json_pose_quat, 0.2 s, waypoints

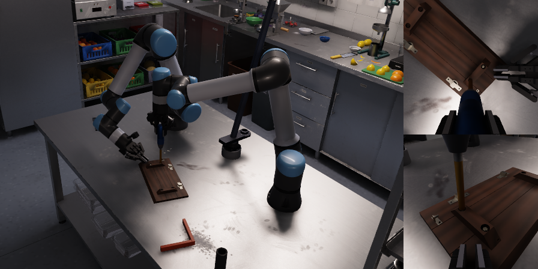R 421 -173 792, -43 74 -52, 87 50 0, 10. L 366 -105 965, 0 0 -100, 41 -91 0, 32. Camera 1267 1269 1892, -56 -67 -50, -79 62 5
{"right": {"position": [0.421, -0.173, 0.792], "rotation": [0.424, -0.436, -0.755, -0.245], "gripper": 0.010}, "left": {"position": [0.366, -0.105, 0.965], "rotation": [0.001, 0.978, 0.209, 0.001], "gripper": 0.032}}

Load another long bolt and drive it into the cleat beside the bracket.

{"right": {"position": [0.421, -0.173, 0.789], "rotation": [0.421, -0.437, -0.756, -0.244]}, "left": {"position": [0.366, -0.105, 0.961], "rotation": [0.002, 0.978, 0.209, 0.002], "gripper": 0.023}}
